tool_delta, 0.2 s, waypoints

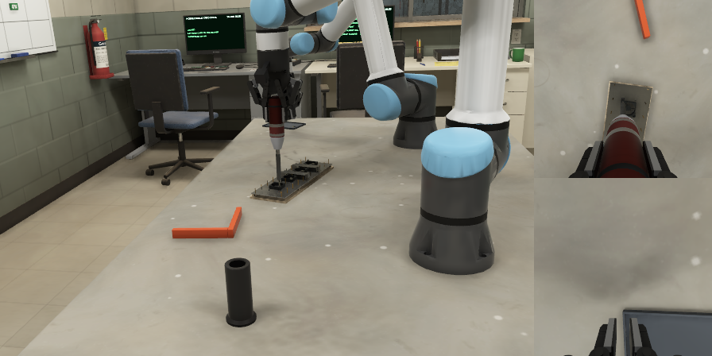R 72 397 2027, 13 98 -14, -80 19 57, 12. L 10 245 1271, 1 100 1, -94 0 35, 36. Camera 463, -2 31 95, 100 5 0

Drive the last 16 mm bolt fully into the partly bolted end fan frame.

R479511503494498505500 L500500499500500500491
